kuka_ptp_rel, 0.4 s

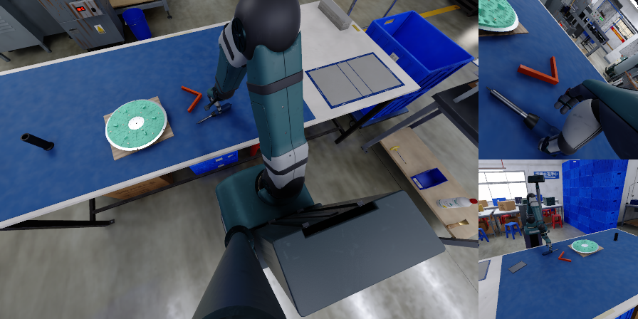R joints -9 25 126 -9 -3, 547 88 70, 0 -3 -100, 98 19 0, 58, tips 15 10 125, 21 83 125, 4 83 125. Torso joints 559. Base. Camera -7 155 725, 34 -12 -93, -33 -95 0

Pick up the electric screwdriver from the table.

PTP_REL {A1 -0.03, A2 1.08, A3 -0.39, A4 -0.57, A5 -0.31}
